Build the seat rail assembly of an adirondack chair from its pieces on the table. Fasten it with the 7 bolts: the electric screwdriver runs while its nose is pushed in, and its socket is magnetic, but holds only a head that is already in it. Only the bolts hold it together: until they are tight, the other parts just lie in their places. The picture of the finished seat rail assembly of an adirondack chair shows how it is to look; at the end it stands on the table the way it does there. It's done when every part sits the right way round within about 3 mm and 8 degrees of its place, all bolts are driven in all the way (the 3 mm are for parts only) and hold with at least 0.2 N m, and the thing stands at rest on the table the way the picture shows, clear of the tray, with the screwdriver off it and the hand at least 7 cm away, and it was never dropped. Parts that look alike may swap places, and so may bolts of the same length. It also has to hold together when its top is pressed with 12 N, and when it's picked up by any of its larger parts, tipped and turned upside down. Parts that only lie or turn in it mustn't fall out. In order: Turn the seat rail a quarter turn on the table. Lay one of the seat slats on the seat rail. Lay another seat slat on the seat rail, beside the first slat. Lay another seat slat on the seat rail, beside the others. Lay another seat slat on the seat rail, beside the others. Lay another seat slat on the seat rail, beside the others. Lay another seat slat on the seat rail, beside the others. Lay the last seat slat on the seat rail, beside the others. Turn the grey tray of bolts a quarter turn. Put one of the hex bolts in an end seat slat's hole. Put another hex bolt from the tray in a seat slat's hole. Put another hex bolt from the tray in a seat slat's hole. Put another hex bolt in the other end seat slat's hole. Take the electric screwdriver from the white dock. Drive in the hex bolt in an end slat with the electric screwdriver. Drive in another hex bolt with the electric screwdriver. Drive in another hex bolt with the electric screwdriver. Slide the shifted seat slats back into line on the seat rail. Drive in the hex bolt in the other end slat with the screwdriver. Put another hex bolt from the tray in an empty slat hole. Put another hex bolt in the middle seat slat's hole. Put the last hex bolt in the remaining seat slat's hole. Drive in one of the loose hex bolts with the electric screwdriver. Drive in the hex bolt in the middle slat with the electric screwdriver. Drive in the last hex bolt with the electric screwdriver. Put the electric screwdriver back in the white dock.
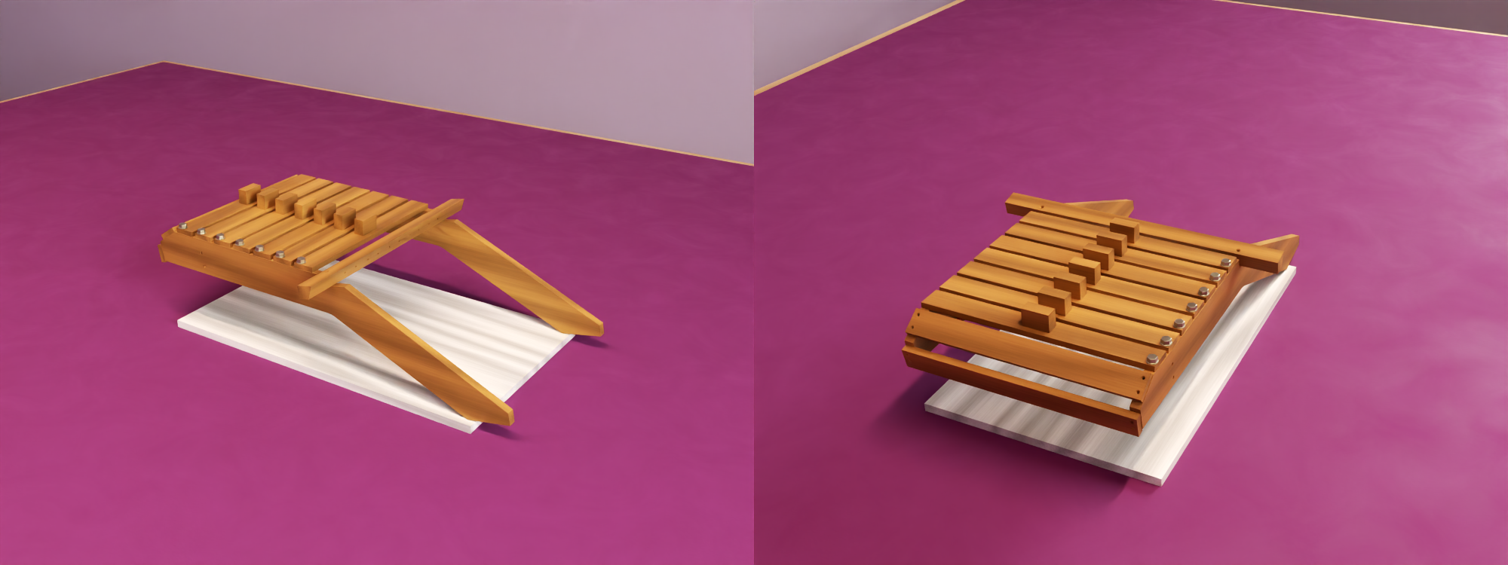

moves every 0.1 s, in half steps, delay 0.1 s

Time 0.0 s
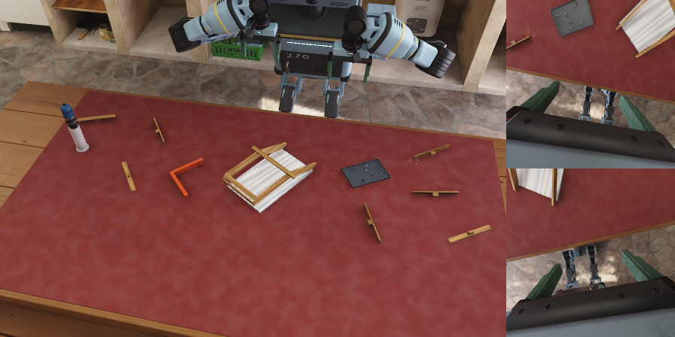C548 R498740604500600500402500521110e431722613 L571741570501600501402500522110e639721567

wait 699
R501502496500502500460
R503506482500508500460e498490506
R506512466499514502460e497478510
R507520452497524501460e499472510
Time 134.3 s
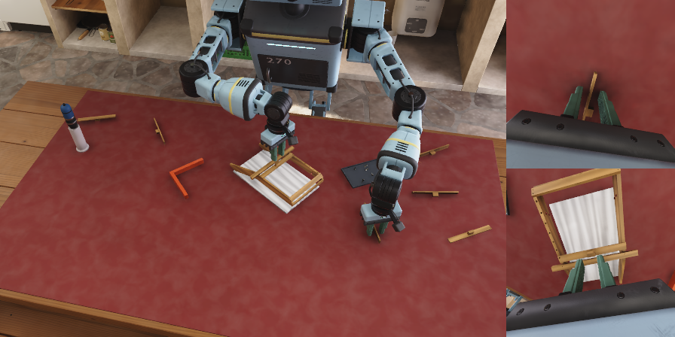C548 R511780518500600500428500430025e445727557 L588810461501600501401501484029e614737531

hold
hold
hold
hold
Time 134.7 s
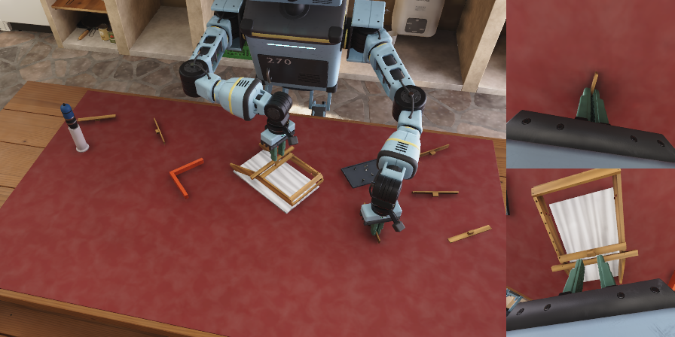C548 R511780518500600500428500430025e445727557 L588810461501600501401501484003e614737531

hold
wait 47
R500496500499500497505 L500498500
R501486503495500494500 L500484500
R500472506489500488500 L497468503
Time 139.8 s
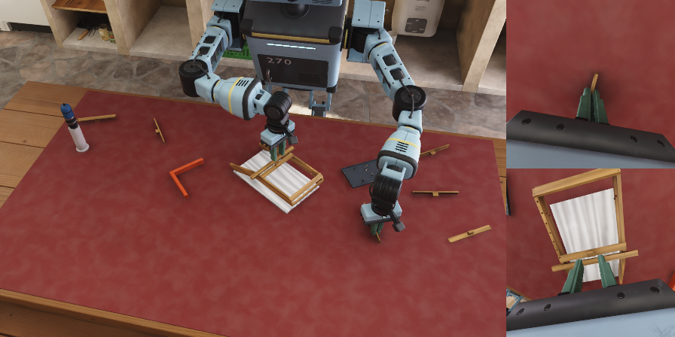C548 R511780518501600500429500430030e445727557 L588810461501600501401501484002e614737531

R503458505481498480500 L486448510502504501500
R503450505473498471500 L471436520503508503500
R505446504469498465500 L453432531505514506500
R505444504466498462500 L439436540506518508500
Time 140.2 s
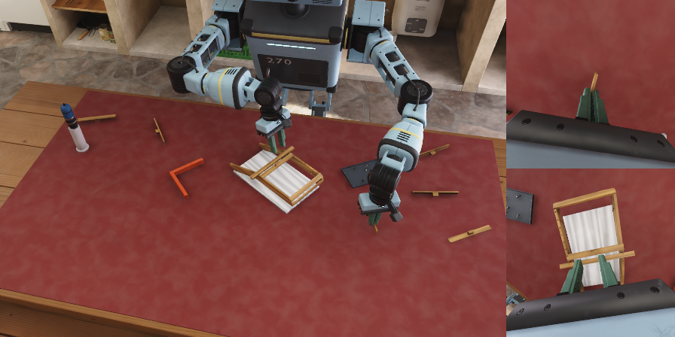C548 R512770519518597484429501429030e435725561 L583798464500600502401500488002e617732531

R505442504462498461500 L433440540508522509500
R505442504462498459500 L431444539509524511500
R506442502462496459500 L431446541509526513500
R504438501462496461500 L433448542509528513500
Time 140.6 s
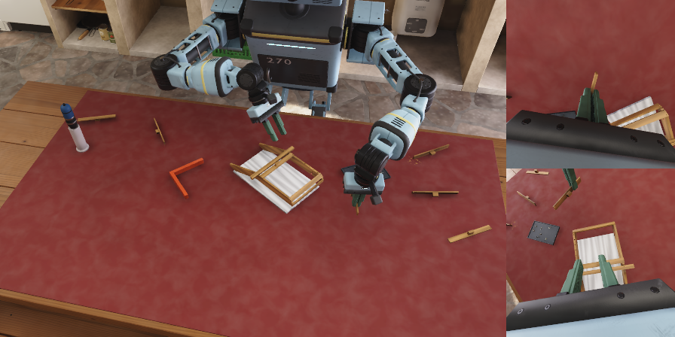C548 R513758520545580459431502428030e420729570 L569785473493599508400493505002e618727531

R505436504463498463500 L436448543509530513500
R505436504467498465500 L438450544508530515500
R508440502472498470500 L436448543505528516500
R510448501477500478500 L432448544505528516500
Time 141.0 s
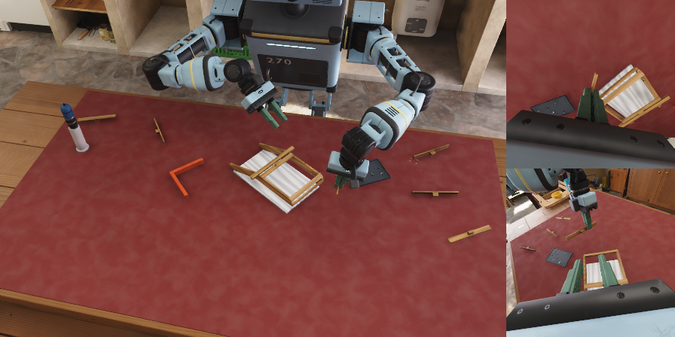C548 R514744521563552443433500426030e411735579 L555774482485598516405482526002e617724531

R514472494489500488500 L430448543505528516500
R517494486 L430448543505528516500e477482493
R512504489e510504488 L434448543503528518500
L436450545503526518500
